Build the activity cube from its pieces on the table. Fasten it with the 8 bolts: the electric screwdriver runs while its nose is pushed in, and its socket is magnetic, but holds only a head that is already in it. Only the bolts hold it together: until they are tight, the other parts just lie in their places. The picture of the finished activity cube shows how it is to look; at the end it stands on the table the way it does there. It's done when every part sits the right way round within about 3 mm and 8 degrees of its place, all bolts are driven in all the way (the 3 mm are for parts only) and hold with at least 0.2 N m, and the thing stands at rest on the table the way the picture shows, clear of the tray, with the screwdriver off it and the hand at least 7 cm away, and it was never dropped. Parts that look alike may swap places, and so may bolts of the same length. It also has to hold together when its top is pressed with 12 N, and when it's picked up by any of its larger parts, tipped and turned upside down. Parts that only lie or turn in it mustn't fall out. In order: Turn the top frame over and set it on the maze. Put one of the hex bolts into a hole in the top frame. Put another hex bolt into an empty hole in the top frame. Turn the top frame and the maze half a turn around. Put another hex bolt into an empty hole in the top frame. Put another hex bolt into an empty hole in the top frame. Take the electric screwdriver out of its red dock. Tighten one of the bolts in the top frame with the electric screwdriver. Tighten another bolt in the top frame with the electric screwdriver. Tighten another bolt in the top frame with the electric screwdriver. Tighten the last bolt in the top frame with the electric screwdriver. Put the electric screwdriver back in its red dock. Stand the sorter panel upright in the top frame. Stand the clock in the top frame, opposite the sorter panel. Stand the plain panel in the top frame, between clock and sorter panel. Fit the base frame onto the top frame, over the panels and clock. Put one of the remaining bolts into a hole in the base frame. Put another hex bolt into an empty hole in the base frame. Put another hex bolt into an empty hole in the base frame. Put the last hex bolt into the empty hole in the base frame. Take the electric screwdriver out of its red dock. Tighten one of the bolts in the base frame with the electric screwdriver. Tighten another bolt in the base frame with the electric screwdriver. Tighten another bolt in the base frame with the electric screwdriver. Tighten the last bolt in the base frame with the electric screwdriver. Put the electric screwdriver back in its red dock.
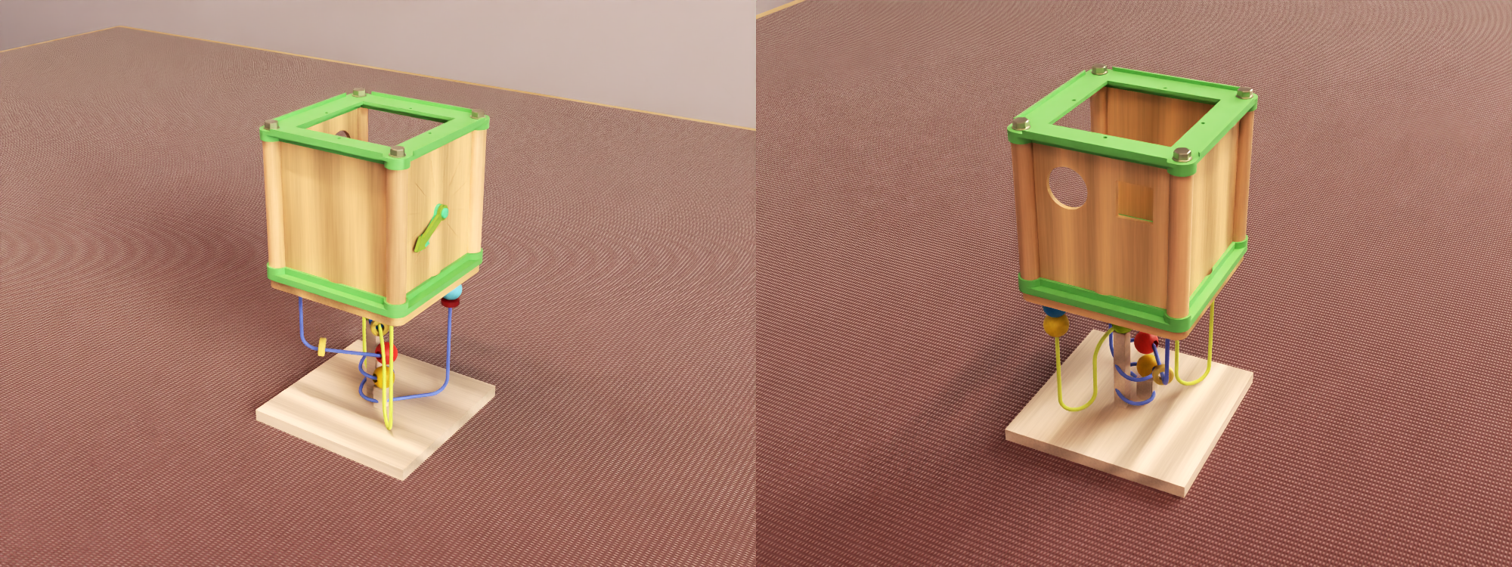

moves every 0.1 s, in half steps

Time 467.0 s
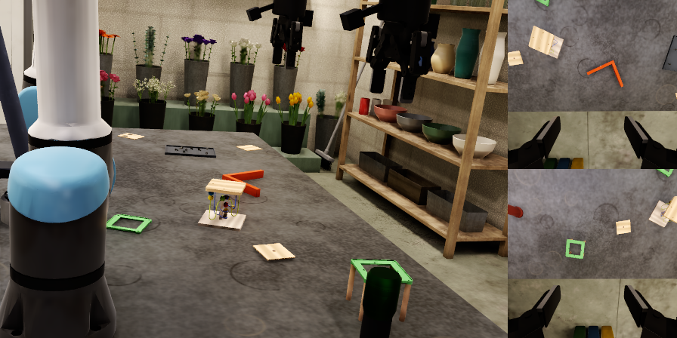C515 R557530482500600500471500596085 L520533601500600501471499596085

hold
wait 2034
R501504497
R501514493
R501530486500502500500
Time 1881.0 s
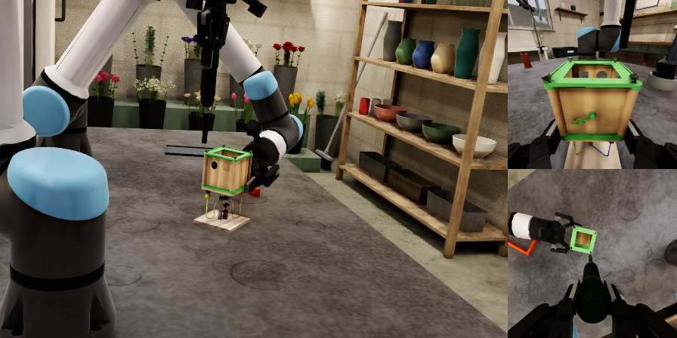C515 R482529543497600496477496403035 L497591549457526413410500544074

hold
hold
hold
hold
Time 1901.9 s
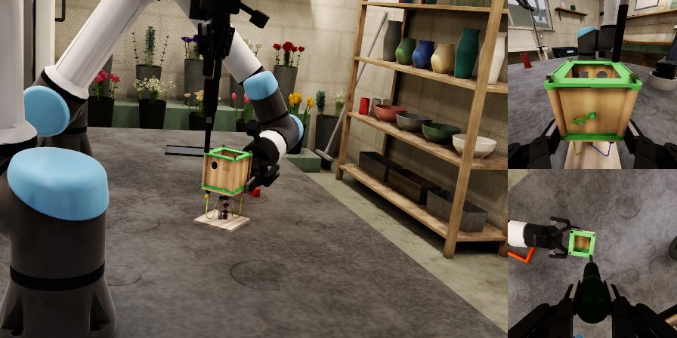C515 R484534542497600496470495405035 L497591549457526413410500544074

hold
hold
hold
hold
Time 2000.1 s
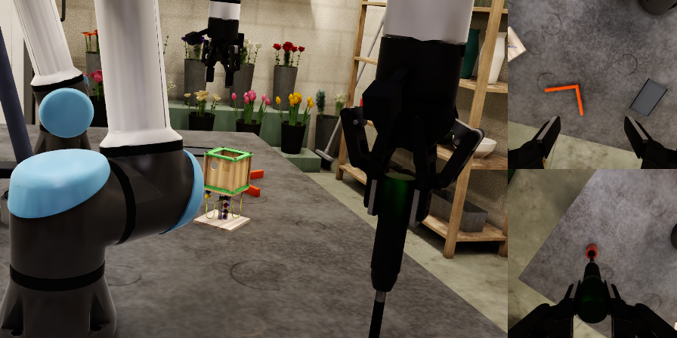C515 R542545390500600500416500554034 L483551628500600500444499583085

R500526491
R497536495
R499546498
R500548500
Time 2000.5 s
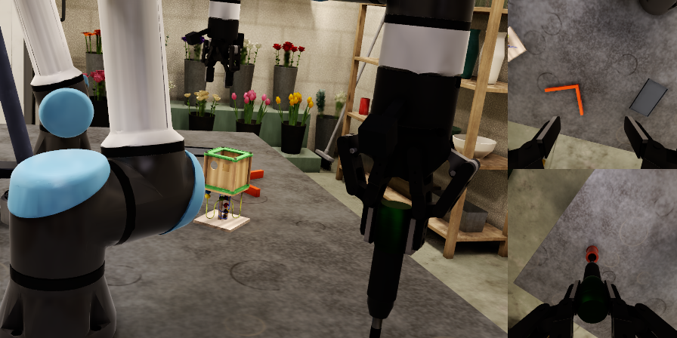C515 R542553389500600500416500554034 L483551628500600500444500583085

R500546500
R499540498
R499536498
R500528500
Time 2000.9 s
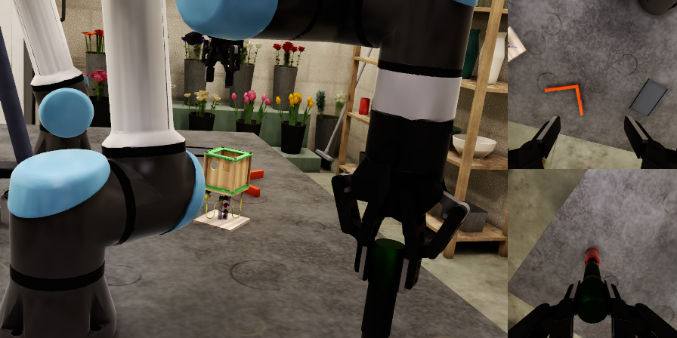C515 R542562389500600500416500554034 L483551628500600500444500583085

R498520501
hold
hold
hold
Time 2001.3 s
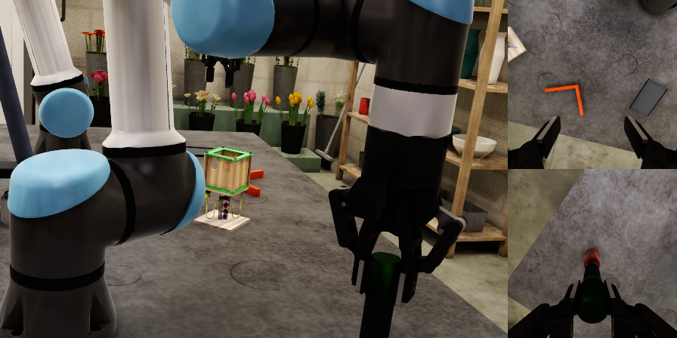C515 R541565389500600500416501554034 L483551628500600500444499583085

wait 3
R500502500
R500506500
R501508502
R503508501
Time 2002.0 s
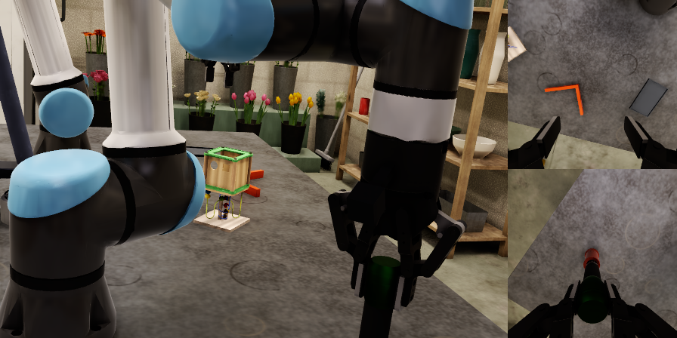C515 R541567389500600500416500554034 L483551628500600500444499583085

R502508499
R502508499
R500506500
R498506501
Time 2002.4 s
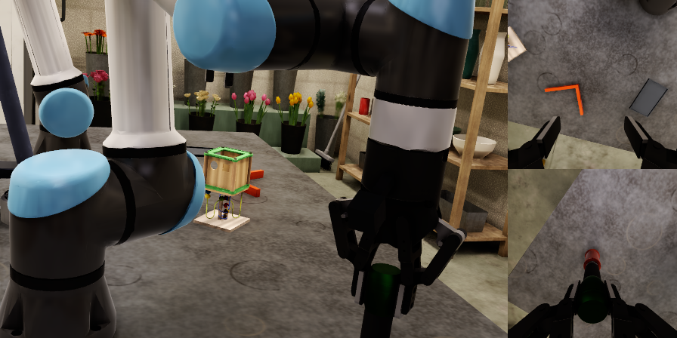C515 R542569389500600499416500554034 L483551628500600500444499583085

hold
R501502502
hold
hold
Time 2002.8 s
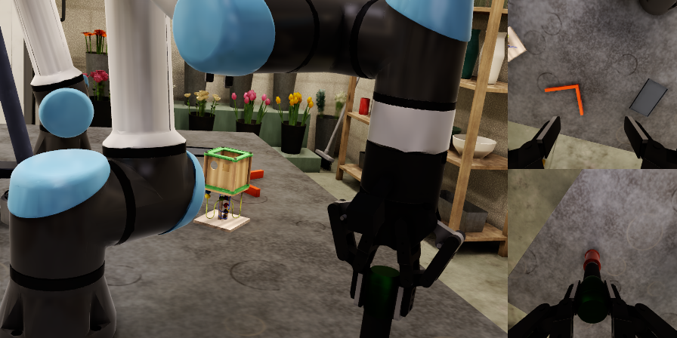C515 R542569389500600499416500554034 L483551628500600500444499583085

hold
hold
R501502502502500499524
hold
hold
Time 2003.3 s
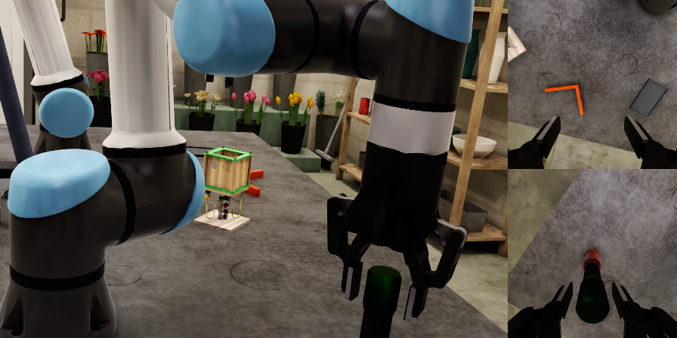C515 R542569389500600499416500554059 L483551628500600500444499583085

hold
hold
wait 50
R500496500
R500488500
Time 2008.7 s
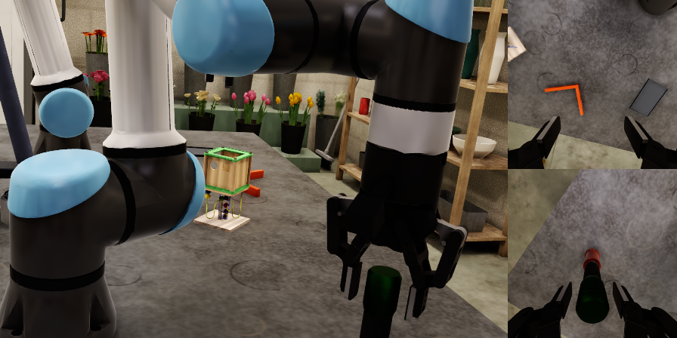C515 R542569389500600500416500554059 L483551628500600500444499583085

R500476500
R500466500
R500458500
R501456502
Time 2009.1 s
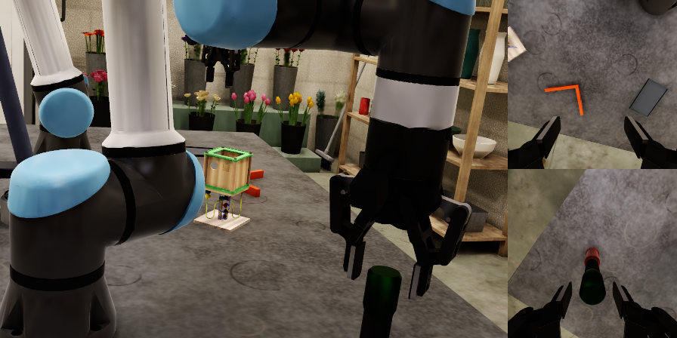C515 R542562389500600500416501554059 L483551628500600500444499583085

R503462501
R500472500
R499484498
R499494498
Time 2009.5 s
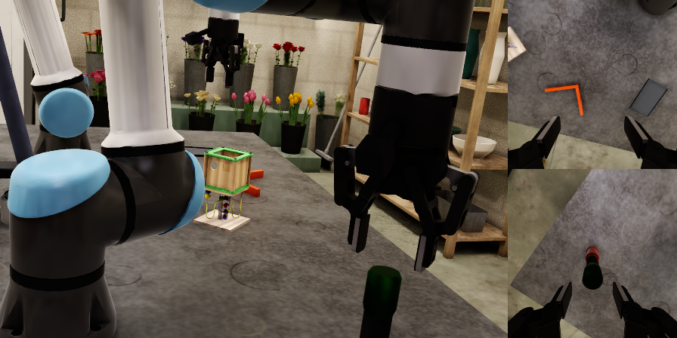C515 R542556389500600500416501554059 L483551628500600500444499583085

R500498500
hold
hold
hold
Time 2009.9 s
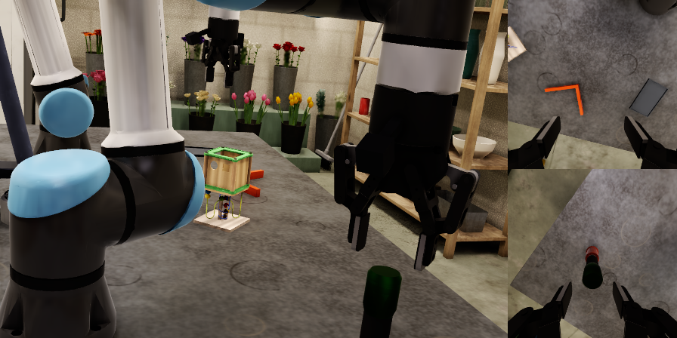C515 R542556389500600500416500554059 L483551628500600500444499583085

hold
hold
hold
hold
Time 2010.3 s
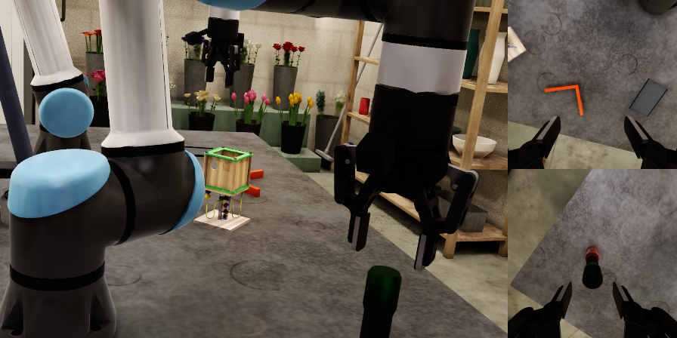C515 R542556389500600500416500554059 L483551628500600500444499583085

done
